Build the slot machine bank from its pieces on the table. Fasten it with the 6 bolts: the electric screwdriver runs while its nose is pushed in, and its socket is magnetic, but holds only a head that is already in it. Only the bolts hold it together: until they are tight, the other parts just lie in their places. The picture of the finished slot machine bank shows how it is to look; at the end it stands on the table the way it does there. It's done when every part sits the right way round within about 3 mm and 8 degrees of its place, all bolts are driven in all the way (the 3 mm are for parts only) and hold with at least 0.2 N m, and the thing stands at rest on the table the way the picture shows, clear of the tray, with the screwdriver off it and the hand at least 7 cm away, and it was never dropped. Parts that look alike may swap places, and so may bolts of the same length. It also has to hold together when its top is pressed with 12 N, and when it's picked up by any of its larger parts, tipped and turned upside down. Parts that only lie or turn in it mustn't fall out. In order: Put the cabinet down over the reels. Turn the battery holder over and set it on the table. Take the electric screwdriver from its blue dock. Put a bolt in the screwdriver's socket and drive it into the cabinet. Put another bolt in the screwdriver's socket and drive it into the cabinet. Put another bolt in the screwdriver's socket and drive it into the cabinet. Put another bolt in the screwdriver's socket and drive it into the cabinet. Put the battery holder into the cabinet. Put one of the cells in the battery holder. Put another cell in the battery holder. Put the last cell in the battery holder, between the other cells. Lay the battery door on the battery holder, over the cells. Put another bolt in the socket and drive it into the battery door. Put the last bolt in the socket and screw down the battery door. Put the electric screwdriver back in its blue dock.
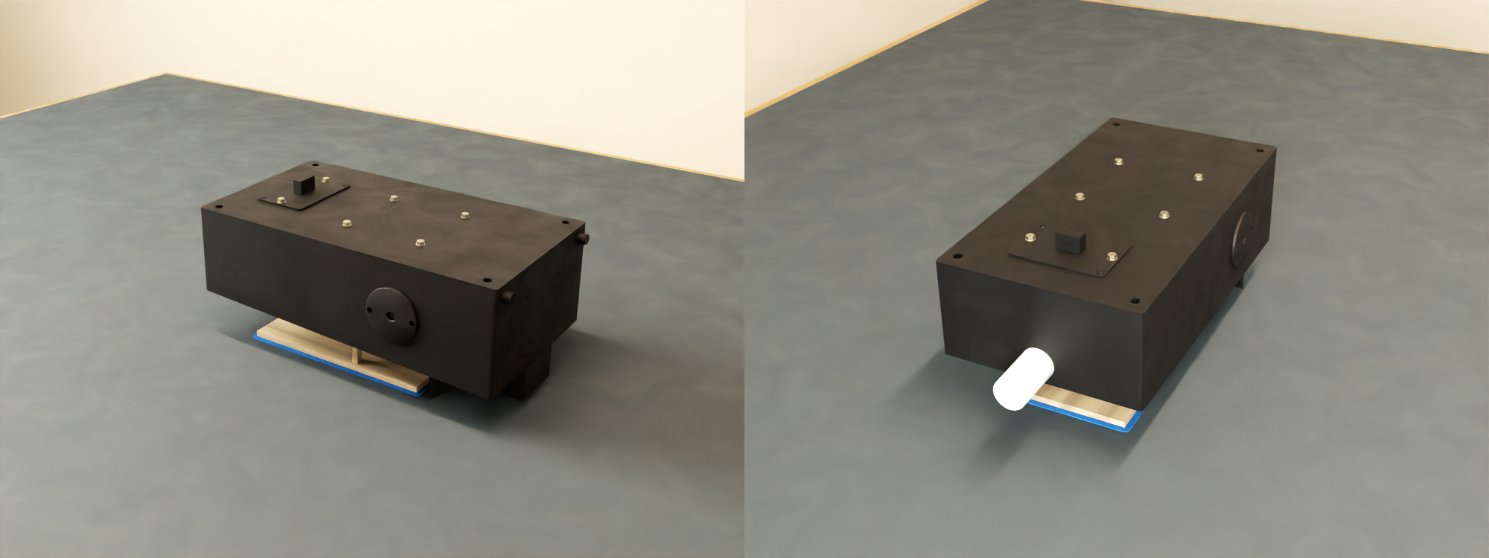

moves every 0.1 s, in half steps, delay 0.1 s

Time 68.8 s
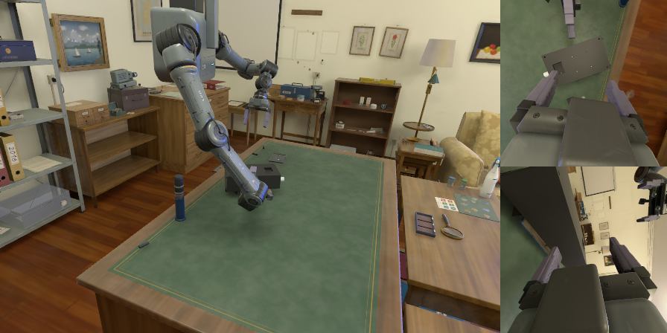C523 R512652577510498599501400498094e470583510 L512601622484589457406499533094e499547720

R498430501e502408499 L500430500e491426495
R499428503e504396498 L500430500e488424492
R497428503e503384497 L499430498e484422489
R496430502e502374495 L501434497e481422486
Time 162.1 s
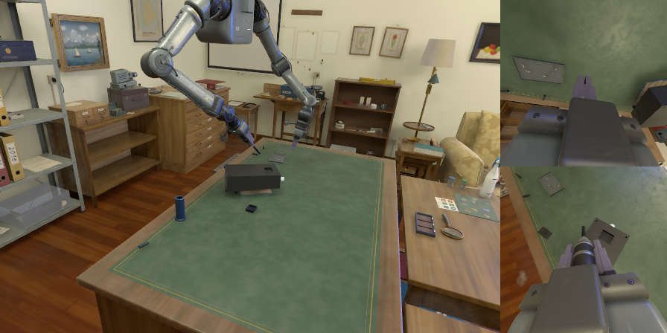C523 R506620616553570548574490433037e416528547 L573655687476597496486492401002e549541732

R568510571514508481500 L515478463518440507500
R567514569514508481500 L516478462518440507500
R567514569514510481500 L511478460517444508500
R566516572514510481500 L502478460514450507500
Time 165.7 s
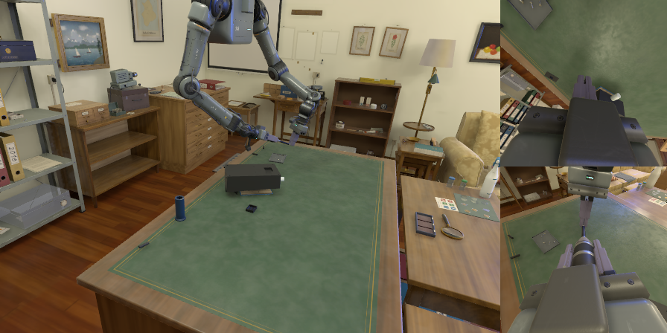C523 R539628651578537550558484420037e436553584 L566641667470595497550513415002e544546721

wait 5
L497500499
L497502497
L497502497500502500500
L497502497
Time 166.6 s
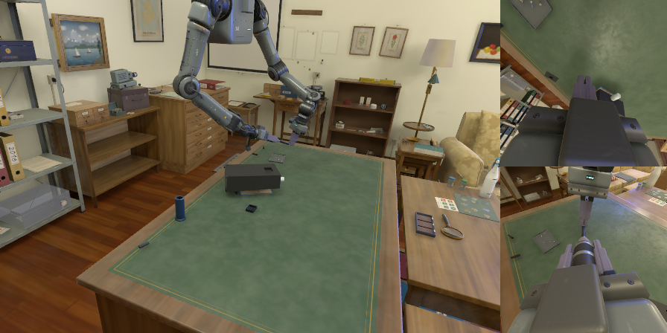C523 R538628650578537550558484420037e435553584 L566642667470596498550513415002e544546721

L497500499502500495500
L497498499505500491500
L500498500505502491500
L501498497505502491500
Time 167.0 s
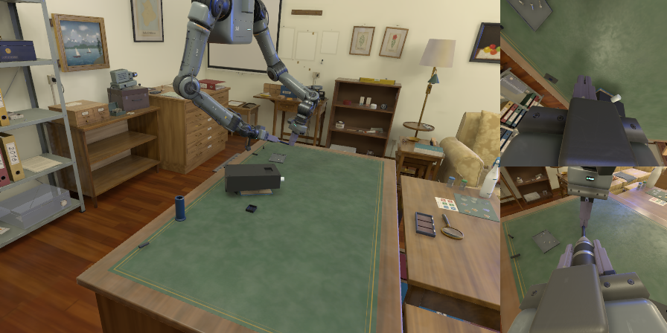C523 R539628651578537550558484420037e436553584 L565642667474597500550513415001e542547722

L500496500505500491500
R501498502499500498500 L500496500504500494500
R501498502493496494500
R502498499482492488500
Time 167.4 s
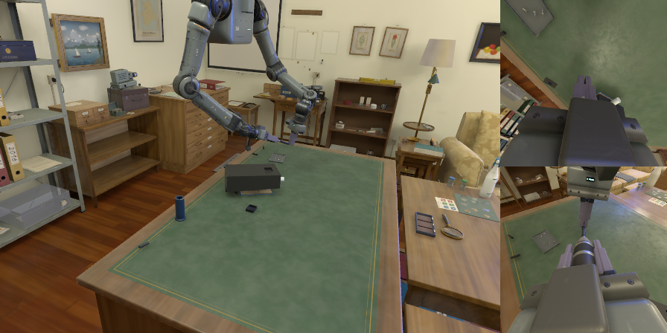C523 R539628651578537550558484420037e436553584 L566641667480598504550513415002e541547723

R502500499470486480500
R500500500460480474500 L497500499
R502500499454478470500 L497498499
R502498499453478468500
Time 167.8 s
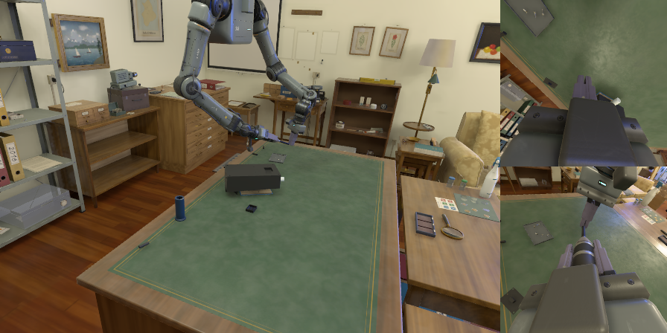C523 R538629650578537550562459433037e437553581 L566641667481598504550513415002e541547723

R503500501451476467500 L497498499
R503500501451476467500
R500500500452478469500
R500500500455480471500 L497502497
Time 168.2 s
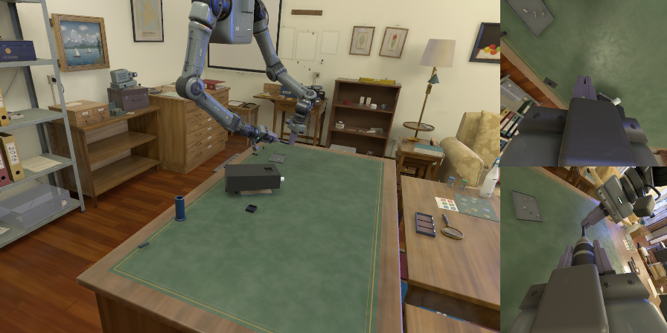C523 R538629650578536550556425466037e441553577 L566641667481598504550513415002e541547723

R503500501466484477500
R503498501481490486500
R503498501498498496500
R503498501511506506500
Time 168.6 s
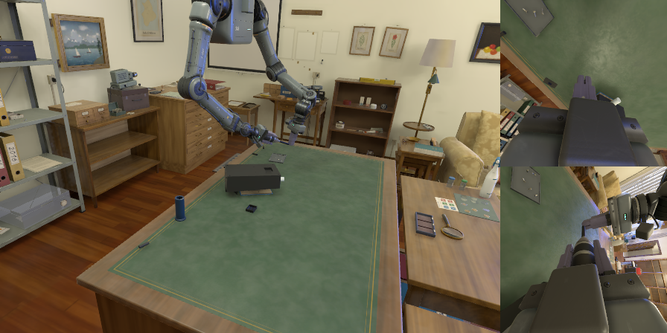C523 R538629650578537550545411495037e443552574 L565641666481598504550513415001e541547723

R503498501518510512500
R503498501521510513500
R503498501521510513500
R503498501520510511500
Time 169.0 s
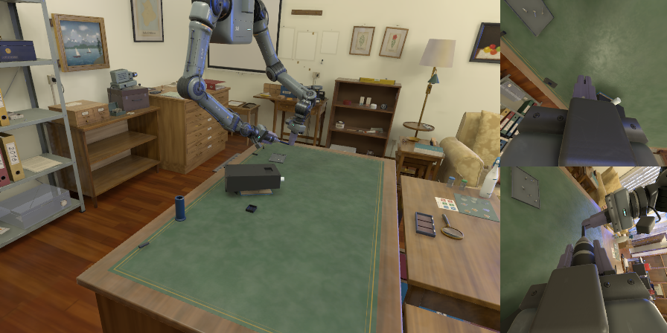C523 R538629650578537550551416483037e442552575 L565641666481598504550513415002e541547723

R503498501520510511500 L500496500
R503498501518510512500
hold
R503500501497500499500 L497502499
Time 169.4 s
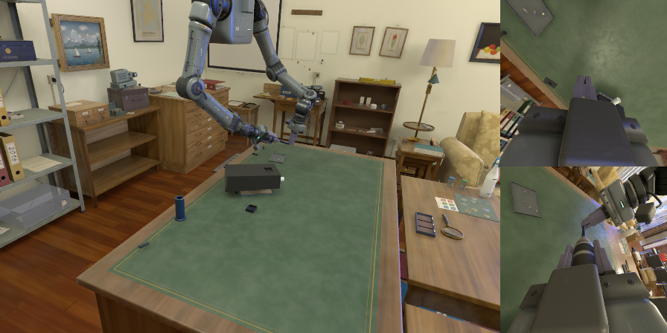C523 R538629650578536550556424468037e441553577 L565641666481598504550513415002e541547723

R503500501488494492500 L497500499
R503500501484492489500
R503500501484492489500
R503500501484494489500 L497500499
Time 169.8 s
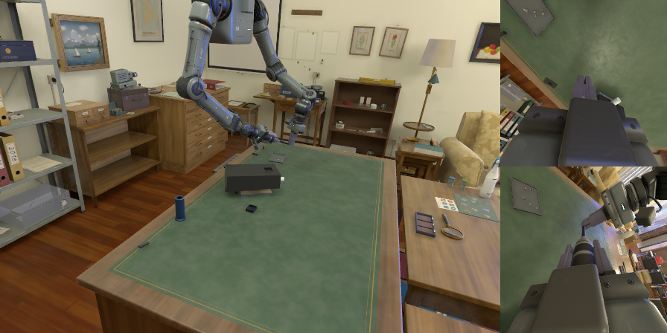C523 R538629650578536551554419475037e442552576 L565641666481598504550513415002e541547723

R503500501491496493500
R503498501497498497500
L499500498
hold
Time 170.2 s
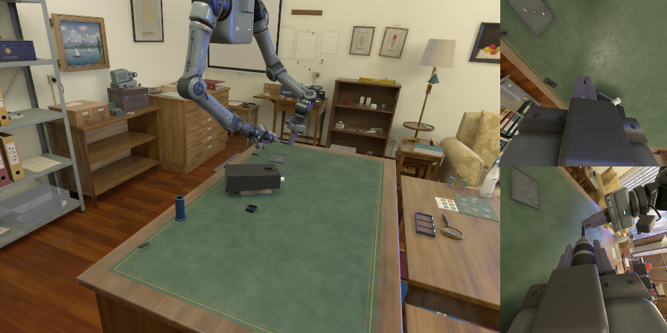C523 R538629650578536551550415484037e442552575 L565641666481598504550513415002e541547723

hold
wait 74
L499500498500500500515
L499500498500500500508
R503498501
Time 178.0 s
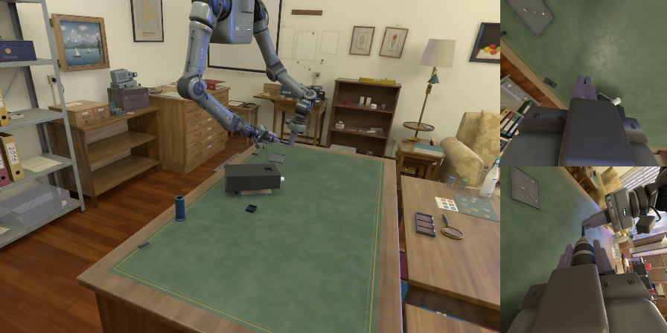C523 R538629650578537550550415484037e443552575 L565641666481598504550513415002e541547723

hold
hold
hold
hold
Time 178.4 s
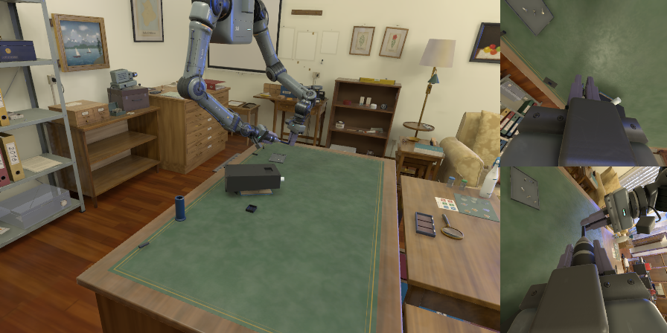C523 R539629650578536550550415483037e443553576 L565641666480598504550513415010e541547723

R500500500
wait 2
R497498497 L503500503
R485492491 L513506510500502500500
R477486482500502504500 L521512517497508499500
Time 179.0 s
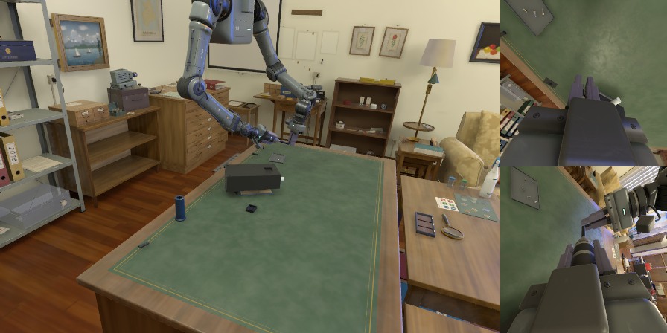C523 R538629650578536551550415483037e443552575 L566641667481598504550513415010e541547723

R474484470499508518500 L511516521494524501500
R473484462500514530500 L498518525491540499500e513488525
R471484452499522544500 L490520528488552498500
R469482444498528551500 L489520531488560498500
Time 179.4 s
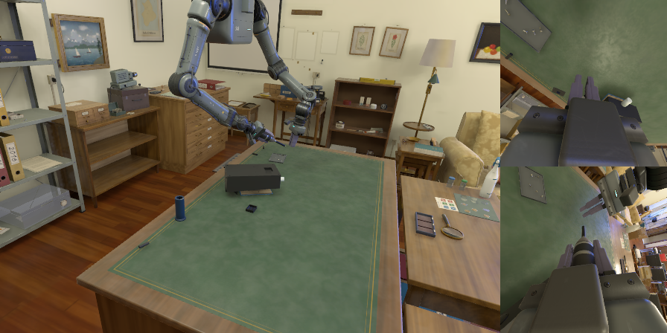C523 R532626642574550544563425479037e435549569 L567645672482598503529508405010e544545726

R465480439499532553500 L488520533488562498500
R461480434499536553500 L489520531487564499500
R458480433498538551500 L489522531487564499500
R453480431497538549500 L490522533488562498500
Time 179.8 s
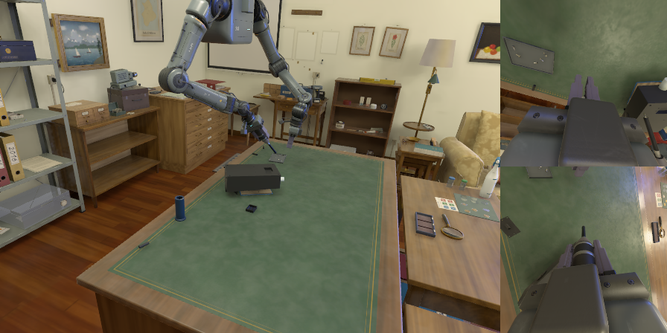C523 R523621629556578526580456461037e427544564 L565650679484599502481499402010e545543733

R449478426495540550500 L488520533488562498500
R445480423495540548500 L487520530488562498500
R449480428494538542500 L490518528490556498500
R452482434492534538500 L491516525492550497500
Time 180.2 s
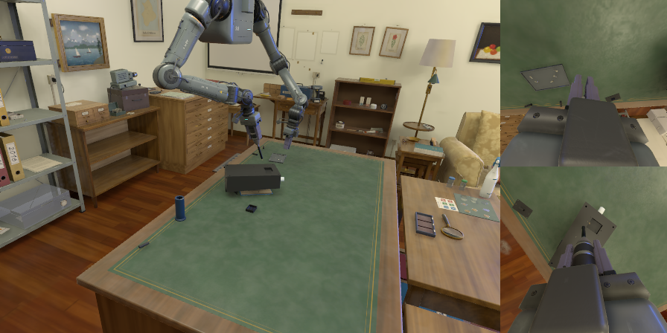C523 R512616613529595511576484437037e421541563 L562655686485599501438491422010e546540739

R453492435492532536500 L491516525492552497500
R448508435490532537500 L488520529492558497500
R457522451491524530500 L487522532490562498500e514486512
R478528479 L489522531490564498500
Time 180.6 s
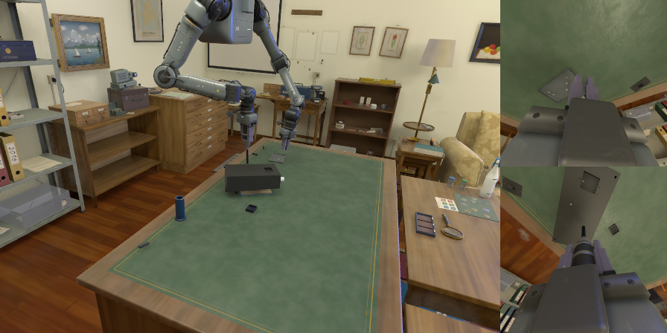C523 R501616599504600501561498421037e414544590 L560659693488599500411489455010e548537742

R496526495499502503500 L491520530490564498500
R500516500 L487522530492564497500
R502508504 L488522533492562497500
R501504502 L488520533492562497500
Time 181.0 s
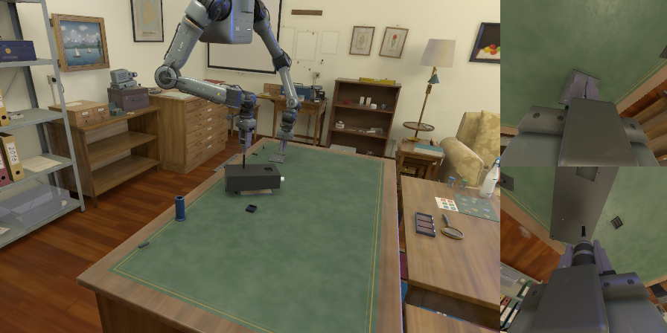C523 R500620598501600500560499420037e416545589 L558664700489599499401489504010e550535744

L489520531491564495500
L488520529491564495500
L487520532494564496500
L487522532494564496500
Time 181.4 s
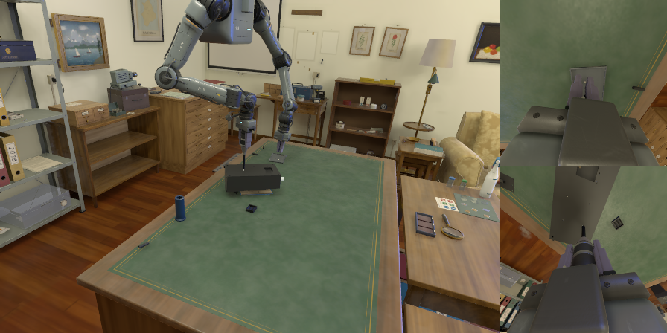C523 R500621598501600500560499420037e416545588 L556668707491600497414494551010e551534745

L488524529494562496500e507500491
L488528529496558495500
L491530519496542495500
L495530509497520499500
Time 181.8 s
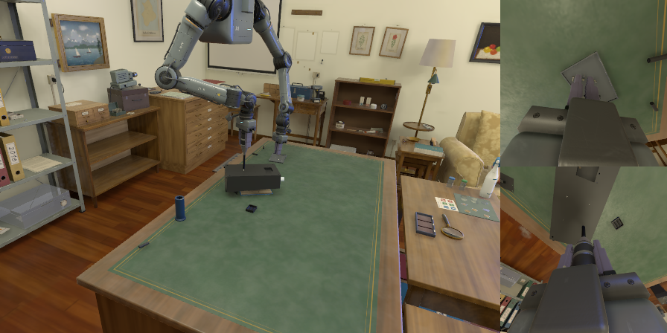C523 R500621598501600500560499420037e416545588 L553674713493600497446499584010e552534743

L501524502
L500516500
L498510501
hold
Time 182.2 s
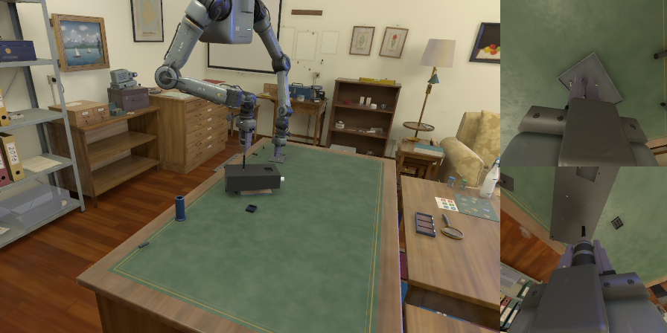C523 R500621598501600500560499420037e416545588 L553679714493600496450500587010e550537739

L502502499
hold
hold
hold
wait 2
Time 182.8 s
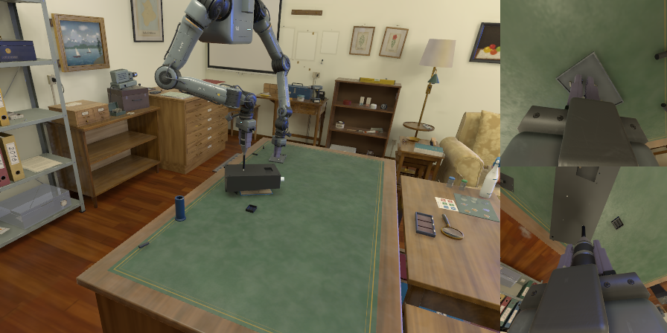C523 R500621598501600500560499420037e416545588 L553680714493600496450500586010e549538738

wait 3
R497502499
R496506500
R496508500
R498506501
R500504500
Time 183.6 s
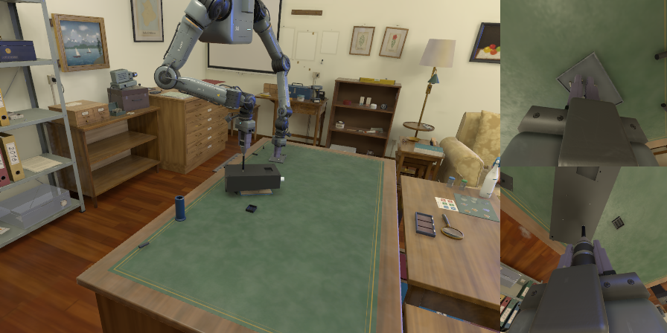C523 R499622598501600500560499420037e416545586 L553680714493600496450500586010e550538738

R500502500
hold
hold
hold
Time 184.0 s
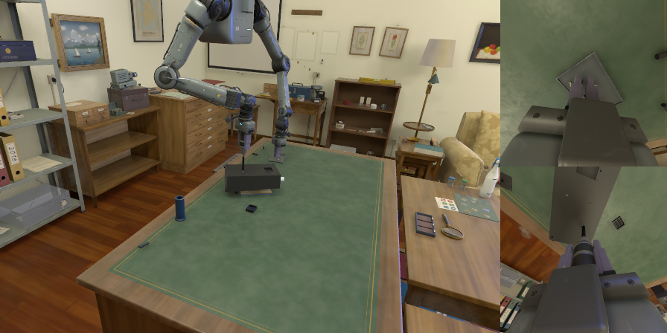C523 R499623598501600500560499420037e416545584 L553679714493600497450500586010e550538738

hold
hold
R500498500
R503496501
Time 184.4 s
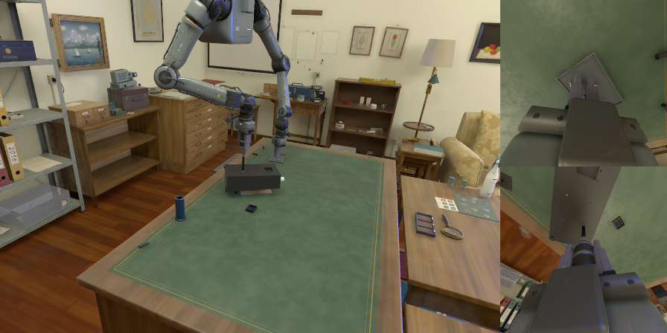C523 R499623598501600500560499420037e416545585 L553680714493600496450500586010e550538738

hold
R502498499
R500502500
R500504500
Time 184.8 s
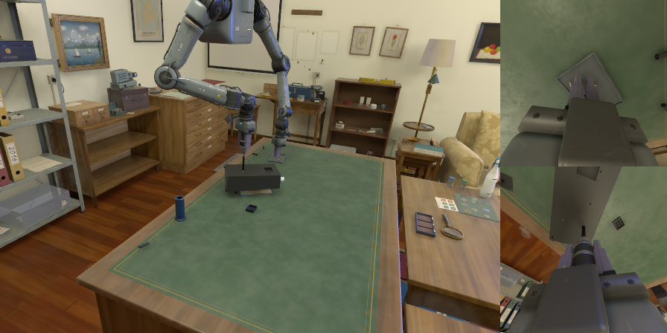C523 R499623598501600500560499420037e416545585 L553679714493600496450500586010e550538738

hold
hold
hold
hold
hold
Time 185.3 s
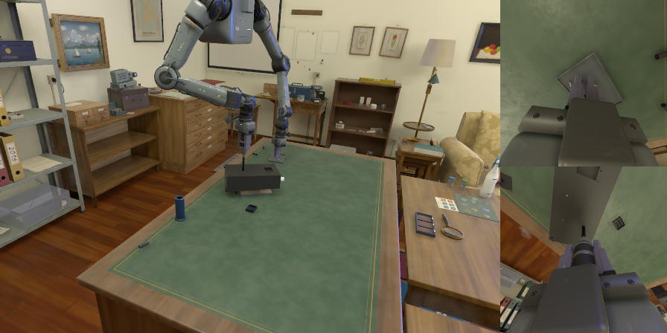C523 R499624598501600500560500420037e416545584 L553679714493600496450500586010e550538738

hold
R503498501
hold
R501498502
R498498501
